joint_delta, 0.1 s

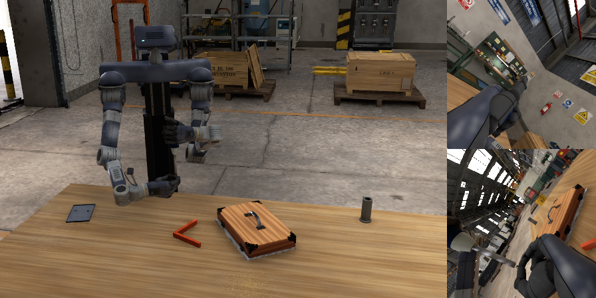R joints 6 44 -31 34 117 -88 -10, 501 48 165, -70 70 12, 70 71 -2, 0, tips 17 40 106, 19 52 108, 6 45 63, -10 43 56, -22 42 51. L joints -19 27 27 98 83 -82 22, 462 -9 365, -34 -94 5, -92 32 -23, 0, tips 64 -96 80, 22 -36 72, 5 -35 73, -11 -33 72, -29 -45 76. Torso joints 554. Base. Camera 2255 -41 946, -92 15 -35, 17 99 -1

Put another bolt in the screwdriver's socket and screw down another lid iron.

Rt501505497i501494497m500500500r500500500l500500501 L500500499500498500497500t500500500i500498495m500497493r500498493l500500498 B500500500
